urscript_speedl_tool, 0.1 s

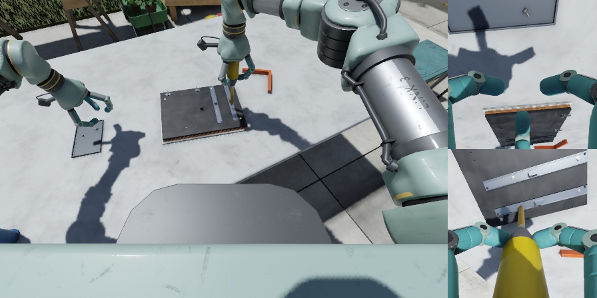R 30 433 533, 2 100 0, 56 -1 83, 28, tips 0 -23 131, 18 10 132, -19 10 132. L -412 504 443, 27 95 13, -63 7 77, 43, tips 0 29 132, 25 -15 133, -25 -14 132. Base. Head 0 59. Camera 1353, 0 86 52, 100 0 0

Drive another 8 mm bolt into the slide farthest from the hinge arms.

speedl(in_tool([0.000, 0.000, 0.000, 0.00, 0.00, 0.00]), a=5) # right
rq_move(232) # right
set_thumb([0.000, 0.000, 0.000]) # right
set_index([0.000, 0.000, 0.000]) # right
set_middle([0.000, 0.000, 0.000]) # right
speedl(in_tool([0.054, 0.097, 0.049, -0.20, 0.15, -0.95]), a=5) # left
rq_move(177) # left
set_thumb([0.000, 0.000, 0.000]) # left
set_index([0.000, 0.000, 0.000]) # left
set_middle([0.000, 0.000, 0.000]) # left
set_base([0.000, 0.000, 0.00])
set_head([0.00, 0.00])
